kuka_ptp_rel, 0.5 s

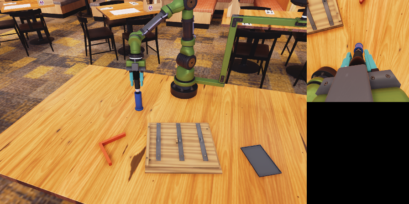R joints 32 -2 -17 124 -1 61 -89, 244 -209 170, 24 6 -97, 26 -97 0, 39. Camera 1059 164 720, -75 -26 -60, -31 95 -2

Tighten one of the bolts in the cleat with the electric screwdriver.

PTP_REL {A1 -1.55, A2 -5.03, A3 1.87, A4 -11.12, A5 -9.92, A6 17.98, A7 2.38}
GRIP(29.2)
